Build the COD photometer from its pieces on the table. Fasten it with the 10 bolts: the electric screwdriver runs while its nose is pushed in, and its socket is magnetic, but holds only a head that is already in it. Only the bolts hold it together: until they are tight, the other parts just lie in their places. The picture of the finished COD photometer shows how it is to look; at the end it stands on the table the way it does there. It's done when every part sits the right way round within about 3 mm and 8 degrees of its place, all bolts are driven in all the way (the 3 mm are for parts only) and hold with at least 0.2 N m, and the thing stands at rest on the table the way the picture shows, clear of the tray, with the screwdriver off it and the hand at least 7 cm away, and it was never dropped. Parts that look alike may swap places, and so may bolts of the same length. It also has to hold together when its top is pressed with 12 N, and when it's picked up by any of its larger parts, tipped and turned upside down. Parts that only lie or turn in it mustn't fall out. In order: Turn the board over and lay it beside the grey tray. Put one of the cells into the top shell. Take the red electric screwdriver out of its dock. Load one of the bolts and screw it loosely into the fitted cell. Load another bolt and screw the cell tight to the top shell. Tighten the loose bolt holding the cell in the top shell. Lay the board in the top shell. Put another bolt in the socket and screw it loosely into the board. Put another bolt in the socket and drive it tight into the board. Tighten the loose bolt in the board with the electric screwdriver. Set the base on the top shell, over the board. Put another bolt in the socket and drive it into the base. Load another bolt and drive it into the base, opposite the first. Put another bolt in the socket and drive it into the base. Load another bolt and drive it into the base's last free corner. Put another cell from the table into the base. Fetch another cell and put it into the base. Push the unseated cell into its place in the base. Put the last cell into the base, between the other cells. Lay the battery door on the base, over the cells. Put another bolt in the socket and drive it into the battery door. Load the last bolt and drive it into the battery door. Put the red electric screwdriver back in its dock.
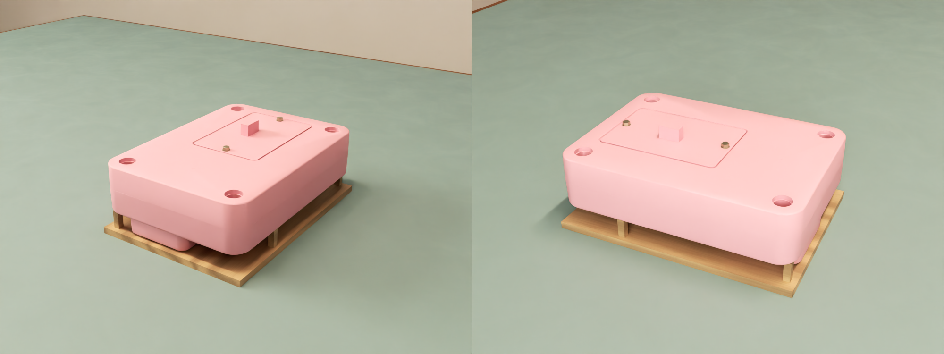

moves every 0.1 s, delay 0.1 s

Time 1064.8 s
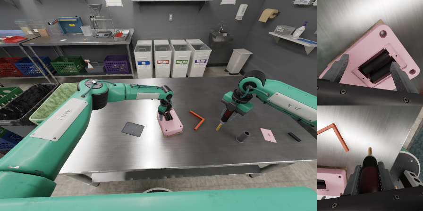C546 R589614338499600499553500415030e654572273 L510659376500600500565500576080e435569331

L496500498500536500500
L496500498500531500500
L496500498500523499500e499501500
L497499498500513499500
L498499499500506500500
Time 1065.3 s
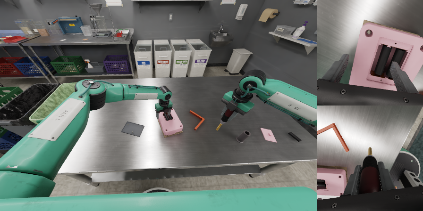C546 R589614338499600499553500415030e654571273 L508659375500600500595500533080e434568331

hold
L499499499
hold
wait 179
L499500499
L498503498
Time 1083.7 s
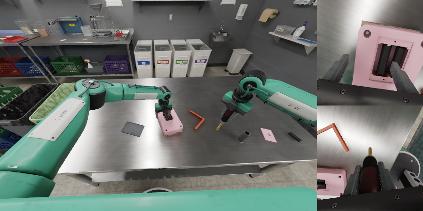C546 R589614338499600499553500415030e654571273 L508659375500600500595500530080e434569331

L498505498
L498505499
L499504499
L500504498
L500504498
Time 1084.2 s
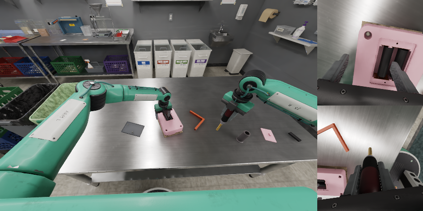C546 R589614338499600499553500415030e654571273 L508661375500600500595500530080e434571330

L499504499
L499503499
L499503499
L499503499
L500502499
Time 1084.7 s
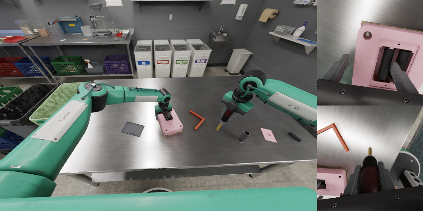C546 R589614338499600499553500415030e654571273 L508664375500600499595500530080e434572330

L499501498
L497500498
L496499498
L495499499
L495499499
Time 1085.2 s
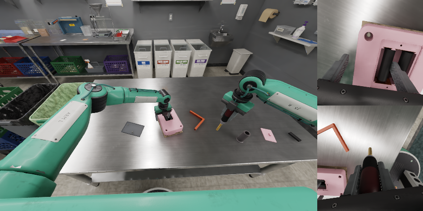C546 R589614338499600499553500415030e654571273 L507665375500600500595500530080e434572330

L495500498
L496500498
L497500497
L497500498
L498501498
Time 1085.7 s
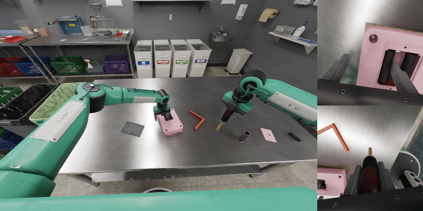C546 R589614338499600499553500415030e654571273 L505665374500600500595500530080e432573330

L498502499
L498502499
L498501499
hold
L499500499
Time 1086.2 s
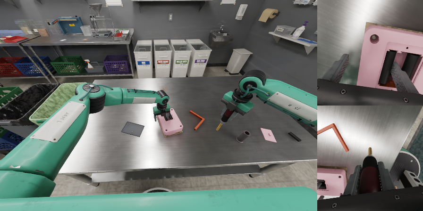C546 R588614338499600499553500415030e654571273 L505666374500600500595500530080e432573330

L501499500
L503499500
L505498500
L504497499
hold
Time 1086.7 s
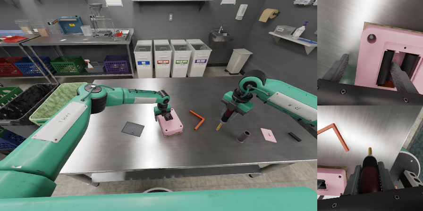C546 R589614338499600499553500415030e654571273 L507666375500600499595500530080e434574330

hold
hold
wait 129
L499498499
L499489499
L498479499e498486502
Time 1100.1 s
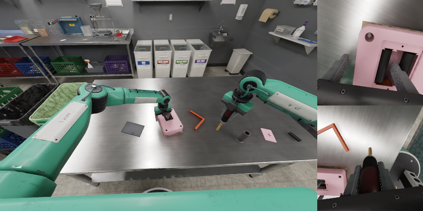C546 R589614338499600499553500415030e654571273 L507664375500600500595500530080e434573330

Re499498502 L497471499
L495469498
L493473497502505503500
L490481496503511507504
L486486496503517510500
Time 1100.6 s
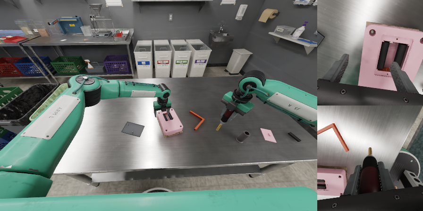C546 R589614338499600499553500415030e654571273 L505652374495600502597504523084e431563331

L483490495503519512500
L482492495503520513500
L482493495502520514500
L481492495501520515500
L481492495500519515503e510486500
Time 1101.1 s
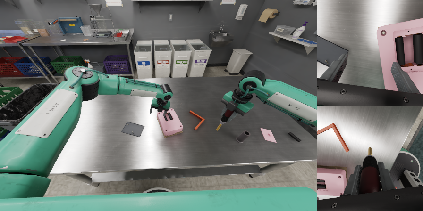C546 R589614338499600499553500415030e654571273 L496648372474596512595527488084e432556331

L482491496500518514500
L484491497499517513495
L486494497499513511500
L490496498499509508500
L494498498499505505500
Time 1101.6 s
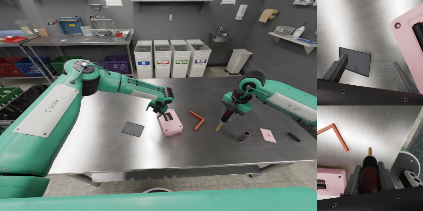C546 R589615338499600499553500415030e654571273 L488645371459589519581546464082e435550331

hold
hold
hold
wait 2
B500499499
B501493493
